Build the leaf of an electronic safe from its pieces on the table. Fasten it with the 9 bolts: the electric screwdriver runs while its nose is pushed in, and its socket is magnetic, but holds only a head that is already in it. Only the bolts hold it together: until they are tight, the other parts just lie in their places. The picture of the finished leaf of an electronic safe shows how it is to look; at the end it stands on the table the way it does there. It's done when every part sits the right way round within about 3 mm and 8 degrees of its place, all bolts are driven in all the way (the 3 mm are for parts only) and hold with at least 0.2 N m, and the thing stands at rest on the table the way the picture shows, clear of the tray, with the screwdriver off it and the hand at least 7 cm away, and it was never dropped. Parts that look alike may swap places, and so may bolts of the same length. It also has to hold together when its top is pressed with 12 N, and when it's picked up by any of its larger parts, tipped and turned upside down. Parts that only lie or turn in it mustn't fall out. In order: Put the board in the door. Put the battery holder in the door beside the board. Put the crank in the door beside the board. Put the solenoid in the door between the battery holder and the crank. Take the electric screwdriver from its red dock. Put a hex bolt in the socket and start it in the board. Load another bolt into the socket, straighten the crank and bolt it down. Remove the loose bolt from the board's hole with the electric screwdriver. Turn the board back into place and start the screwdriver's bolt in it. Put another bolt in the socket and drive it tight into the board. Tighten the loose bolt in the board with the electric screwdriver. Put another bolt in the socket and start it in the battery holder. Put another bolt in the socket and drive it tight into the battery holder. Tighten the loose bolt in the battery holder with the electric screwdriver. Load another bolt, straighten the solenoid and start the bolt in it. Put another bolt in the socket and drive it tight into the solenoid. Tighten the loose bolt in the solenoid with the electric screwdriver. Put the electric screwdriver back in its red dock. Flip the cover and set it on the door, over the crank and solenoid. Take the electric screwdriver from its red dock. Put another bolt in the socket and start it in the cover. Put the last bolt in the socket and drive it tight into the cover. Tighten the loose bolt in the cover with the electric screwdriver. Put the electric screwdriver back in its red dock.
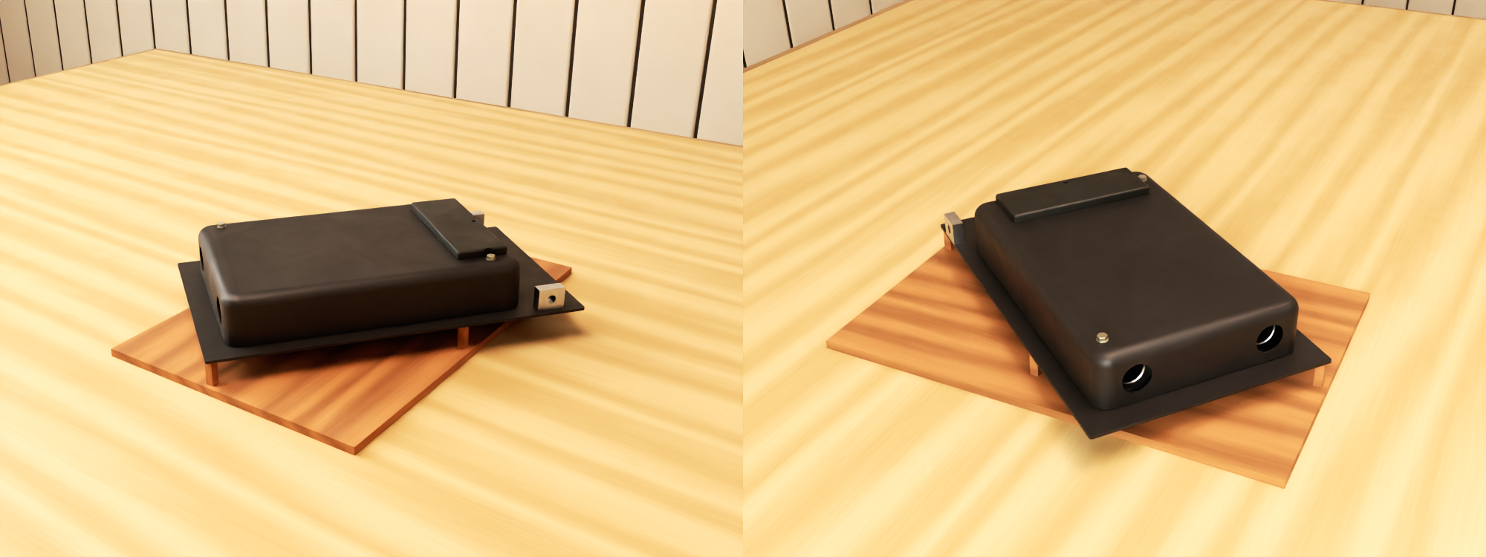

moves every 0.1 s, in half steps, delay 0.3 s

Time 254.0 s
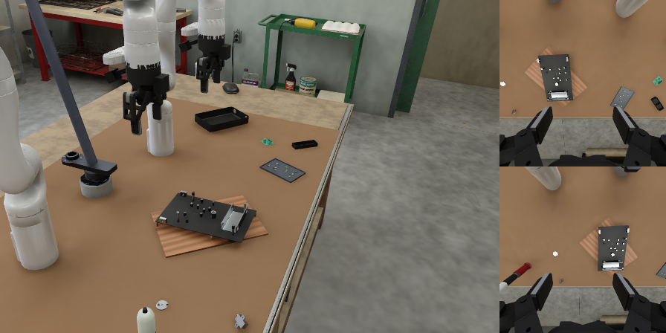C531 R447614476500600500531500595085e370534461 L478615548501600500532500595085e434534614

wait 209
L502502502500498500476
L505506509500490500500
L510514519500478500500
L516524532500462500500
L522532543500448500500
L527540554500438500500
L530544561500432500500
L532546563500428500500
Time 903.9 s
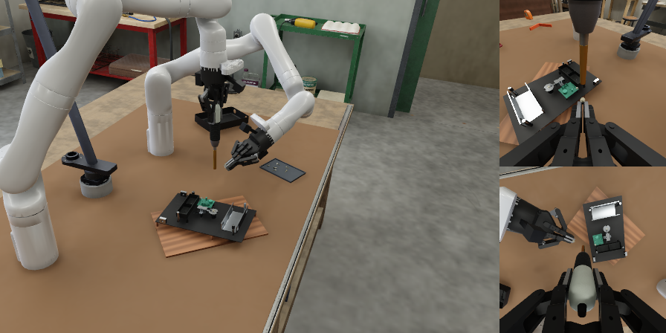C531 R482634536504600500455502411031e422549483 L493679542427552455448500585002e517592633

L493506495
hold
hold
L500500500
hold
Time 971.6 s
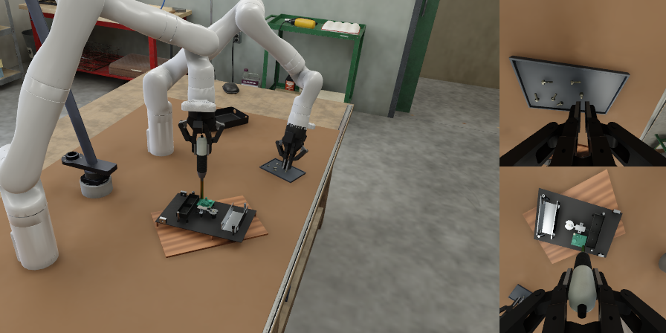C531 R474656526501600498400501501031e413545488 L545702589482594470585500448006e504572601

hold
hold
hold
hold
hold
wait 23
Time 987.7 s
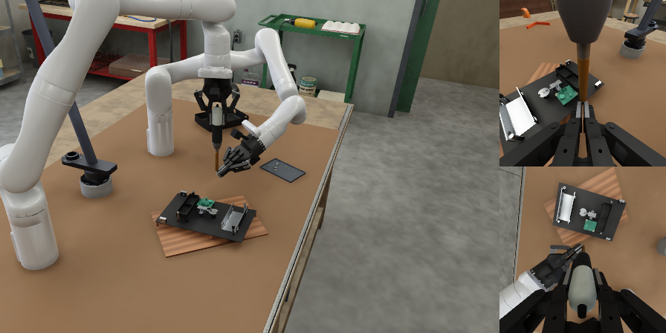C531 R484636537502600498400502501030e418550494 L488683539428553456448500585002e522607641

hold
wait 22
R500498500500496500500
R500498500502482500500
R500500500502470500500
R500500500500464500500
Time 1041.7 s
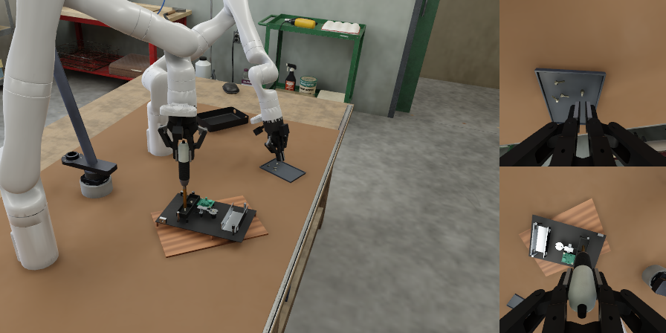C531 R463652508501600498400501501030e399538478 L540701601528594479560500580008e490577672

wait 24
R498500500
R498502500
R500504500
R500504500
hold
R498502500
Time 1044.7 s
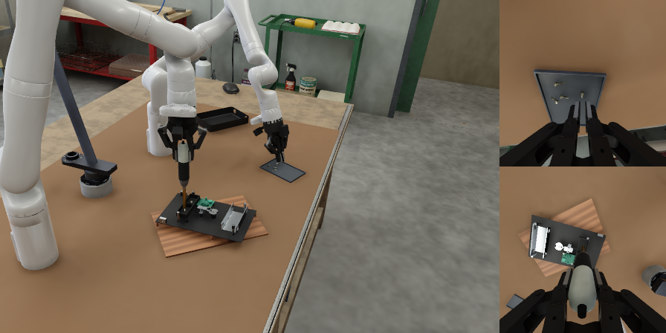C531 R463652508501600498400501501030e399538477 L540702601528594479560500580008e491577671

R500502500
R500504500
R500498500
hold
hold
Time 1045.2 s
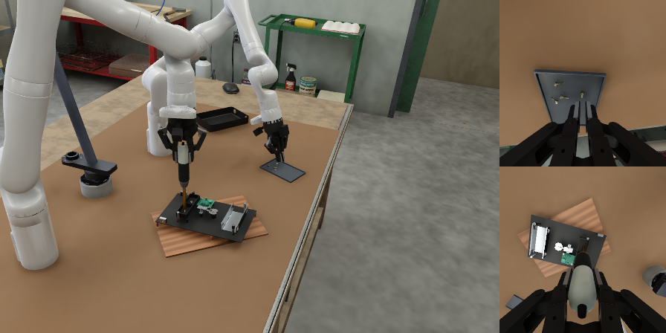C531 R463653508501600498400501501030e399539478 L540702601528594479560500580008e491577671

hold
hold
hold
hold
hold
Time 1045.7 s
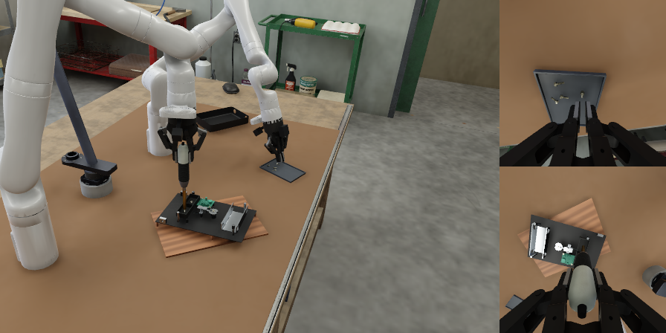C531 R463653508501600498400501501030e399539478 L540702601528594479560500580008e491577671

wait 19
R500496500
R500494500
hold
hold
R500500500
R500502500
R500504500
R500504500
R500504500
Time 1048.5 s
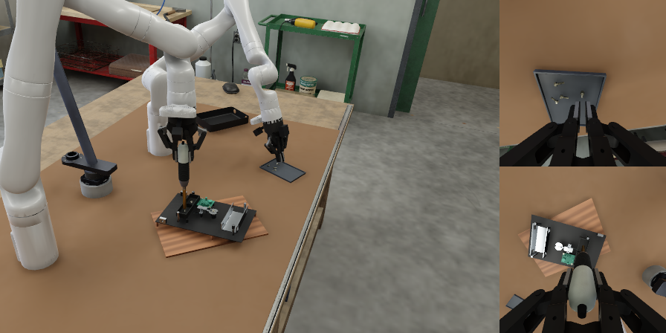C531 R463653508501600498400501501030e399538478 L540702601528594479560500580008e491577671

hold
R500502500
R500502500
R500504500
hold
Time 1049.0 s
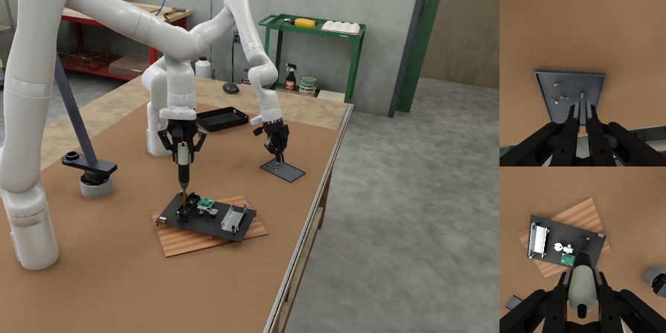C531 R463654508501600498400501501030e399539478 L540702601528594479560500580008e491577671

R500498500
hold
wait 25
R502502500
R502506500
R500510500
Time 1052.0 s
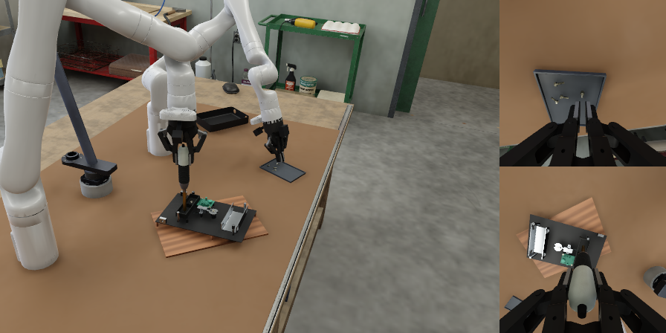C531 R463655508501600498400501501030e400539478 L540702601528594479560500580008e491577671

R500512500
R500512498
hold
hold
R498510500
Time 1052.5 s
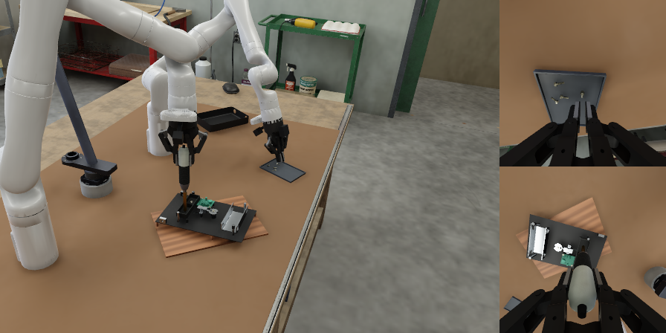C531 R463656508501600498400501500030e400539478 L540702601528594479560500580008e491577671

hold
hold
hold
hold
hold
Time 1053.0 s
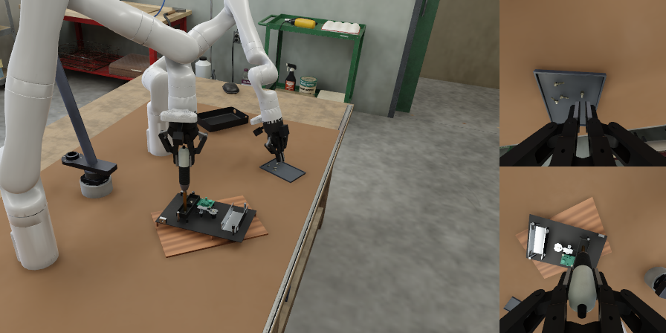C531 R463656508501600498400501501030e401539478 L540702601528594479560500580008e491577671

hold
hold
hold
R500504500
R500502500
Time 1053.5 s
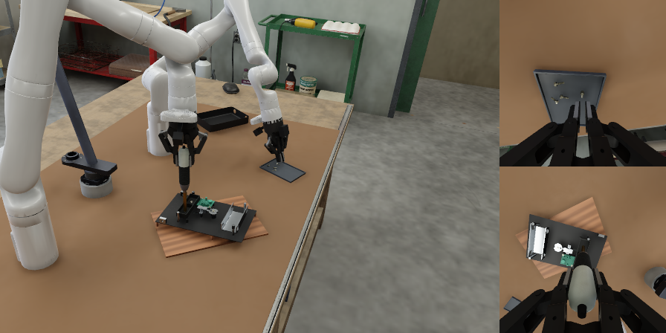C531 R463656508501600498400501501030e401539478 L540702601528594479560500580008e491577671

R500500500
hold
R500500500
hold
hold
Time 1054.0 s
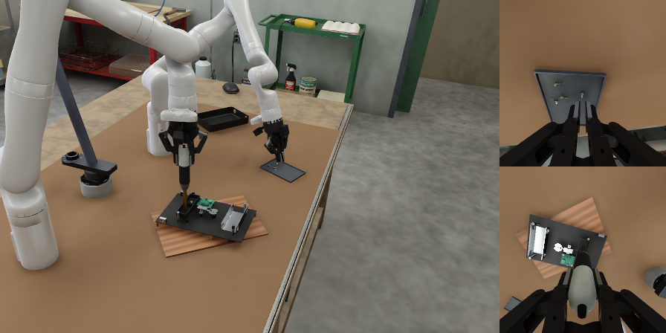C531 R463655508501600498400501501030e401539478 L540702601528594479560500580008e491577671

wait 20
R500502500
R500504500
R500506500
R500510500
R498514500
hold
R500510500
R500510500
hold
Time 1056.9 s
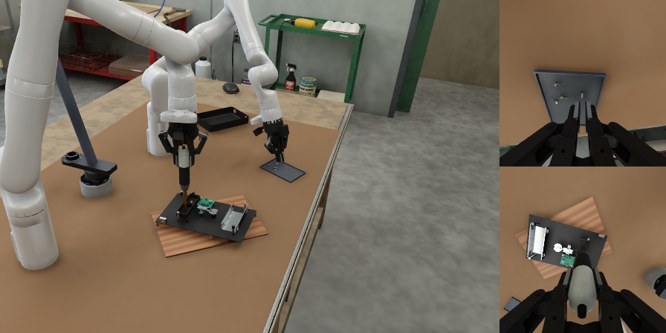C531 R463656508501600498400501501030e401539479 L540702601528594479560500580008e491577671

hold
R500510498
hold
R500510500
hold
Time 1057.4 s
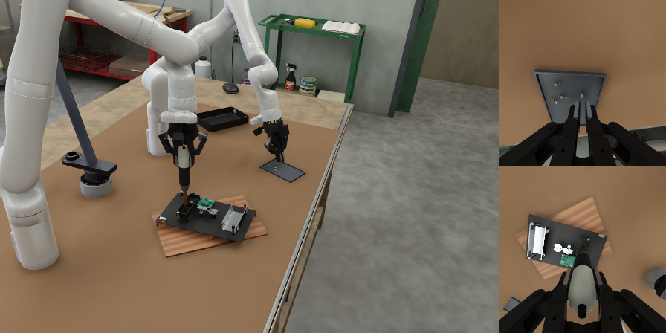C531 R463657508501600498400501500030e401539479 L540702601528594479560500580008e491577671

R500510500
hold
hold
R500510500
hold
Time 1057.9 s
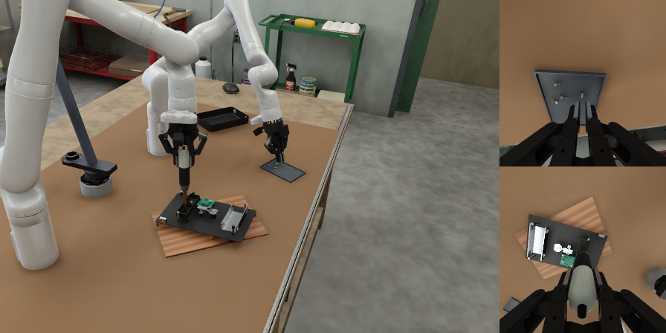C531 R463657508501600498400501500030e401539479 L540702601528594479560500580008e491577671

R500510500
hold
R500510500
hold
R500510500
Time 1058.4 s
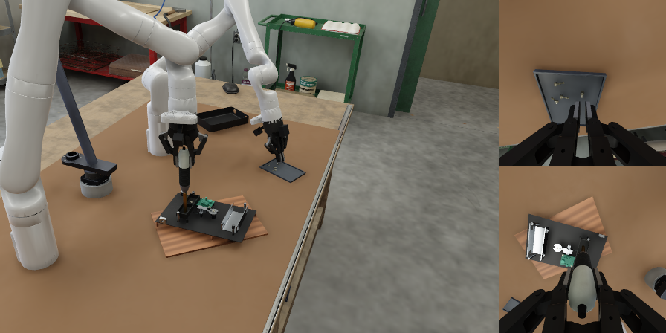C531 R463657508501600498400501500030e401539479 L540702601528594479560500580008e491577671

hold
R500512500
hold
hold
hold
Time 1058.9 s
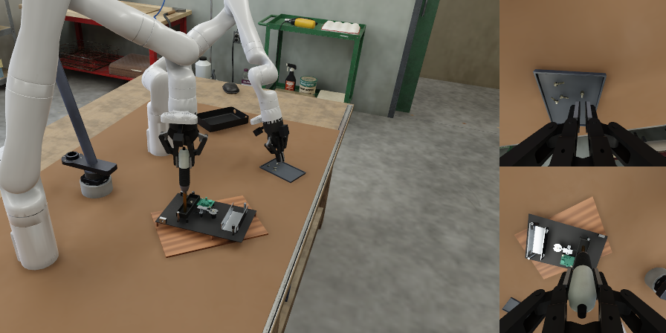C531 R463657508501600498400501500030e401539479 L540702601528594479560500580008e491577671

hold
hold
hold
hold
R500508500
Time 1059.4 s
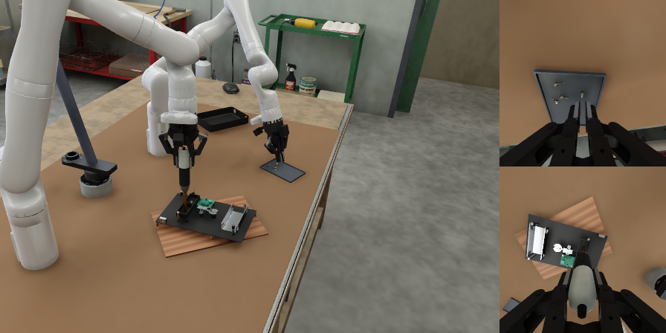C531 R463657508501600498400501500030e401539479 L540702601528594479560500580008e491577671

R500502500
R500498500
R500496500
R500498500
hold
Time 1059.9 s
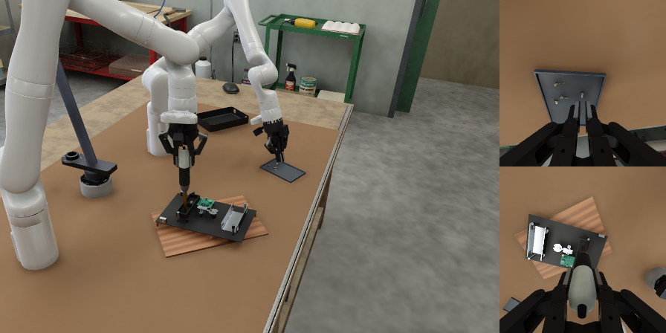C531 R463656508501600498400501500030e401539479 L540702601528594479560500580008e491577671

R500500500
hold
hold
hold
hold
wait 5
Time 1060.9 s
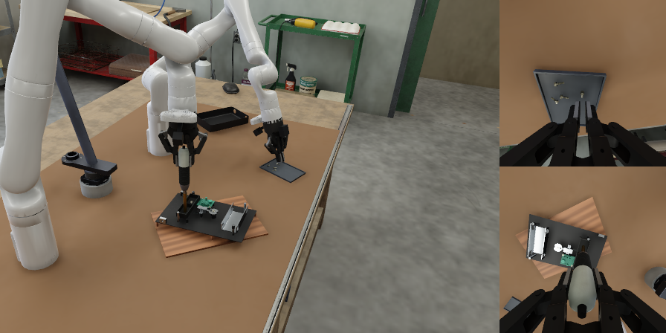C531 R463656508501600498400501501030e400539478 L540702601528594479560500580008e491577671

hold
hold
hold
hold
hold
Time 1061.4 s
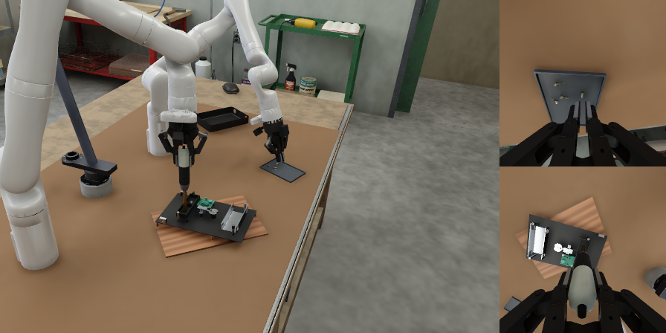C531 R463656508501600498400501501030e401539478 L540702601528594479560500580008e491577671

hold
hold
hold
R500498500
R500494500
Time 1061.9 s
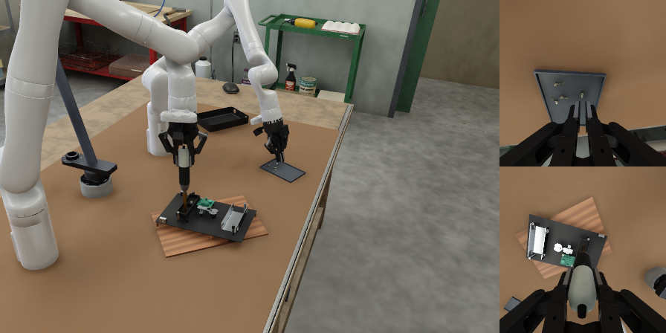C531 R463656508501600498400501501030e401539478 L540702601528594479560500580008e491577671

R502486502
R503476508
R505472521
R507480535
R510488544
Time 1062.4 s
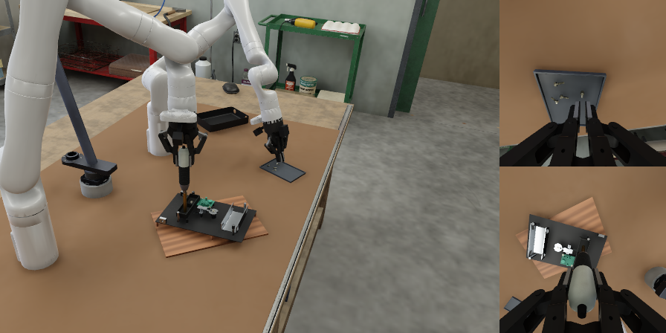C531 R463655508501600498400501501030e400539478 L540702601528594479560500580008e491577671

R510498546
R509506538
R505508525
R504506513
R501506504
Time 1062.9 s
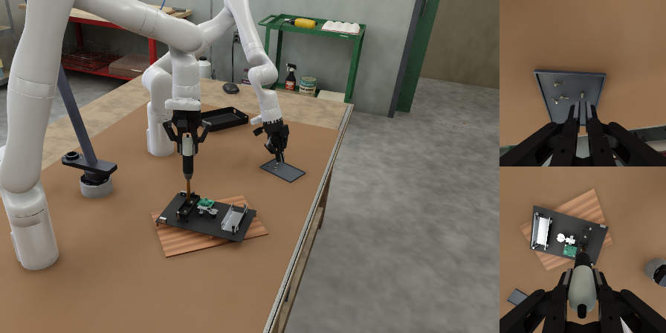C531 R465651516501600498400501501030e402540482 L540702601528594479560500580008e491577671

hold
hold
R500500498
hold
hold
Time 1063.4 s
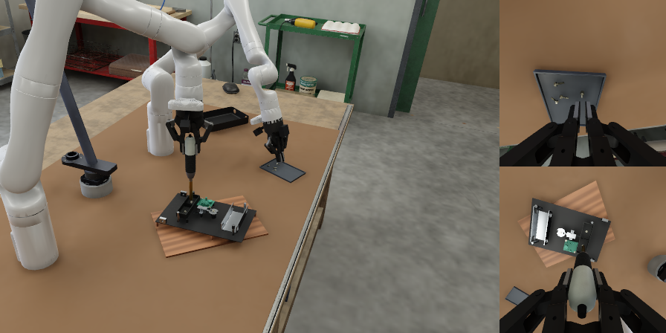C531 R466653520501600498400501500030e404541484 L540702601528594479560500580008e491577671

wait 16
R502500500
hold
R502502500
R502502500
R500504500
R500504500
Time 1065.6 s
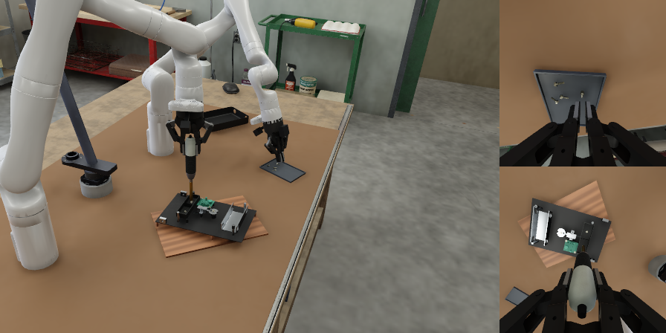C531 R466654520501600498400501501030e405541484 L540702601528594479560500580008e491577671

hold
R500502500
R500502500
R500504500
R500498500
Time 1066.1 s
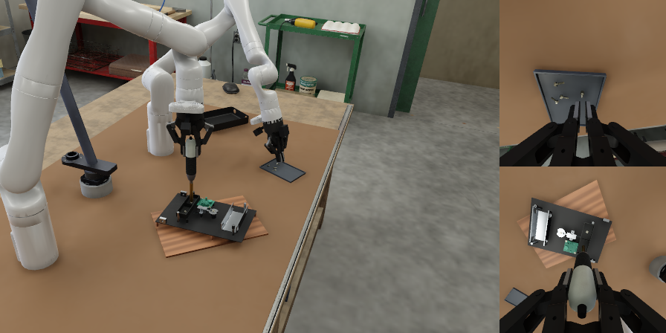C531 R466655520501600498400501501030e405542484 L540702601528594479560500580008e491577671

hold
hold
hold
hold
hold
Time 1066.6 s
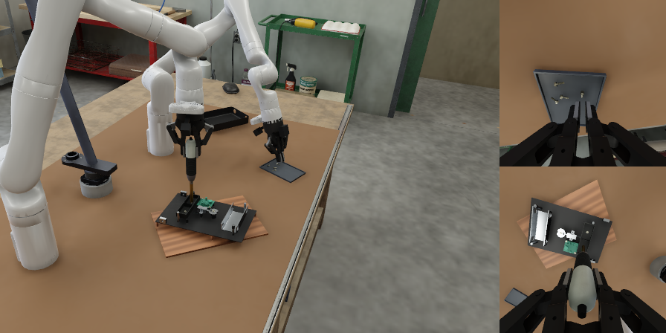C531 R466655520501600498400501501030e405542484 L540702601528594479560500580008e491577671

hold
hold
hold
hold
hold
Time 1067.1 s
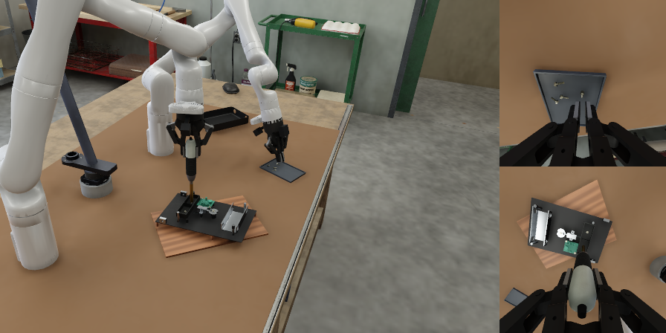C531 R466655520501600498400501501030e405542484 L540702601528594479560500580008e491577671

hold
hold
hold
hold
hold
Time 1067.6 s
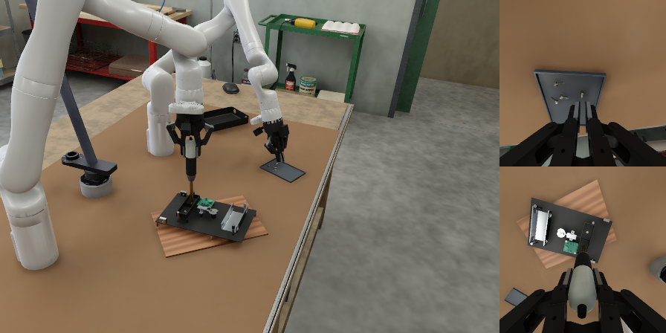C531 R466655520501600498400501501030e405542484 L540702601528594479560500580008e491577671

hold
hold
hold
R500502500
R500506500
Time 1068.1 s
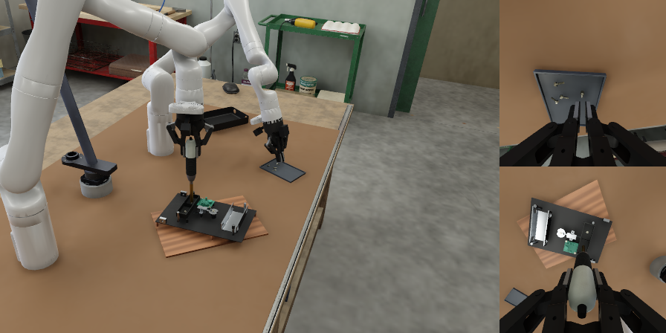C531 R466655520501600498400501501030e405542484 L540702601528594479560500580008e491577671

R500510500
R498514500
R498514500
R498514500
hold
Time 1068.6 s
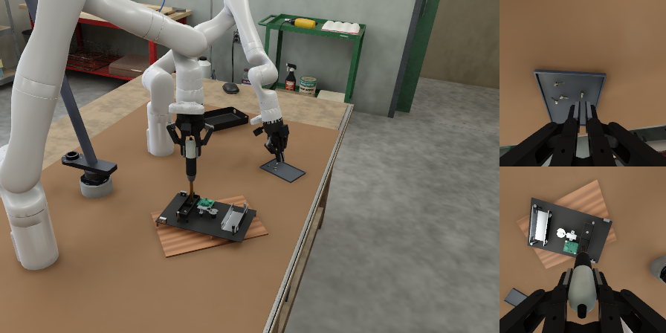C531 R466656520501600498400501501030e405542485 L540702601528594479560500580008e491577671

hold
hold
hold
hold
hold
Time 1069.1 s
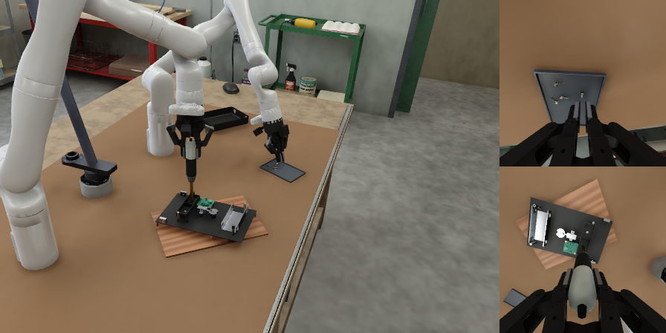C531 R466656520501600498400501501030e406542485 L540702601528594479560500580008e491577671

R498512500
hold
hold
hold
R498512500
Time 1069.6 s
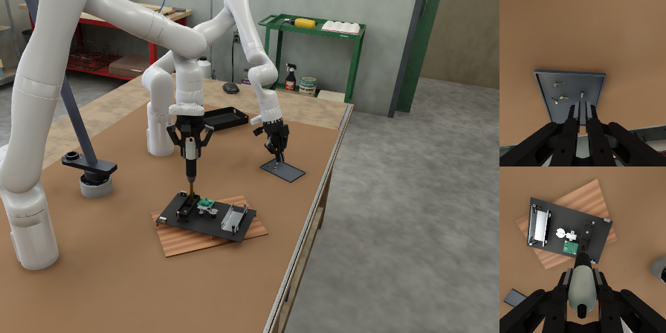C531 R466656520501600498400501501030e406542485 L540702601528594479560500580008e491577671

hold
hold
R498512500
hold
hold
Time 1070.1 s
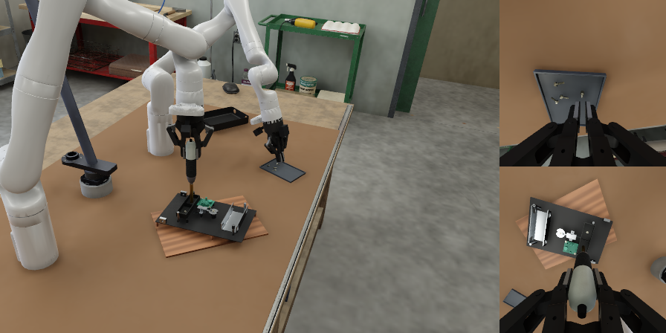C531 R466657520501600498400501501030e406542485 L540702601528594479560500580008e491577671

hold
R498512500
hold
R498512498
hold
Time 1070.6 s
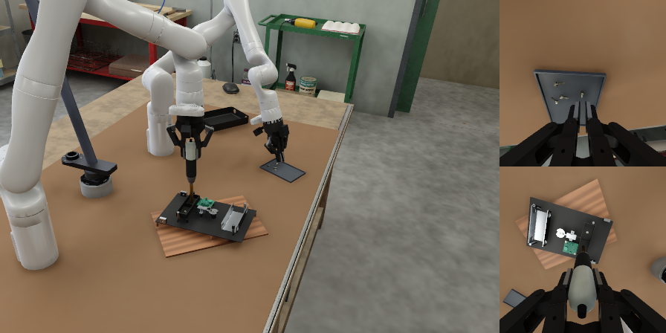C531 R466657520501600498400501500030e406542485 L540702601528594479560500580008e491577671

hold
R498512500
hold
hold
hold
hold
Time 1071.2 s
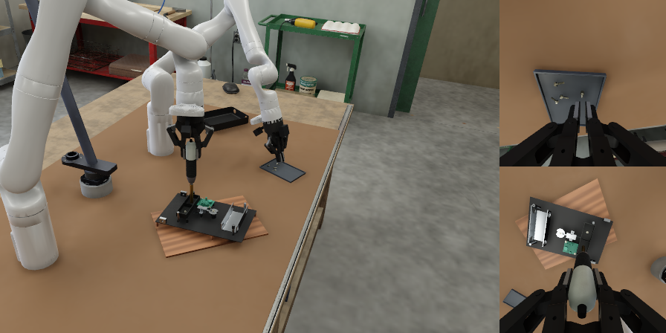C531 R466657520501600498400501501030e406542485 L540702601528594479560500580008e491577671

hold
R498508500
R498504500
R498500500
R498498500
R500498500
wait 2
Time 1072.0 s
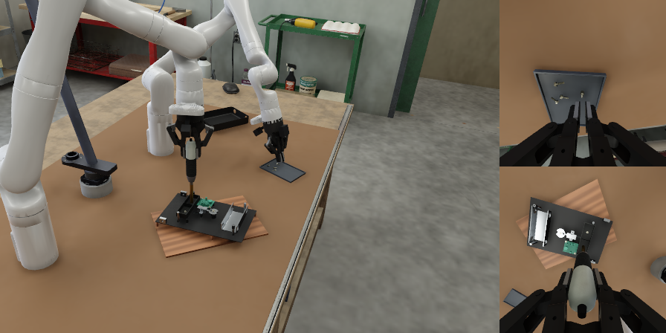C531 R466656520501600498400501501030e406542485 L540702601528594479560500580008e491577671

hold
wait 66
L500502500500502500500
L500506498500506500500
L502510498500508500500
L502512500
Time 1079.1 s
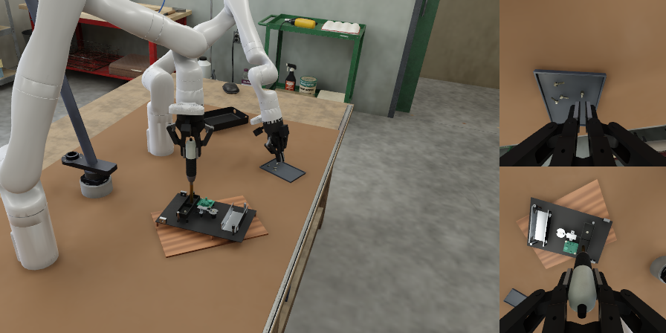C531 R466656520501600498400501501030e405542485 L540702601528594479560500580008e491577671

L500512500
L498508500
L498504498
L500504500
L500504500
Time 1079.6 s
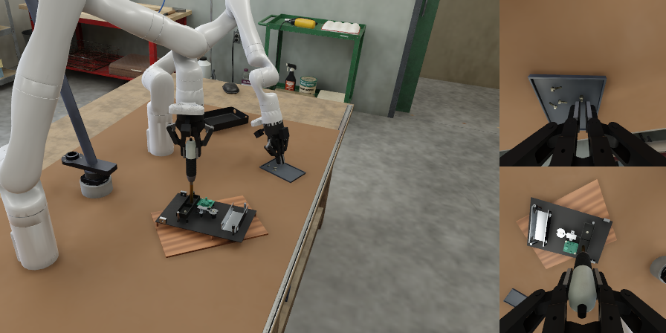C531 R466656520501600498400501501030e405542485 L541705601527594478563500577008e492579672

L500504500
L500504500
R500498500 L500500500
hold
hold
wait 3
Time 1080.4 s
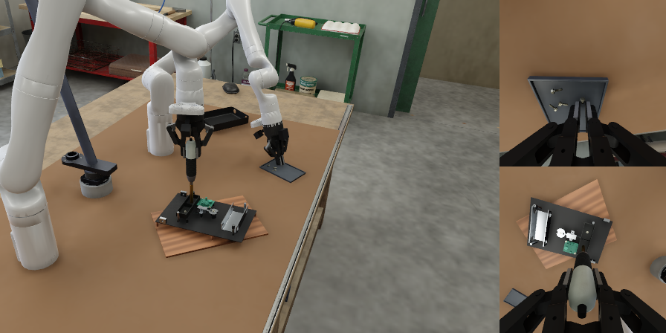C531 R466656520501600498400501501030e405542485 L540705601527594478563500577008e493579672

hold
hold
hold
L502500500500500500495
hold
L500500500500500500492
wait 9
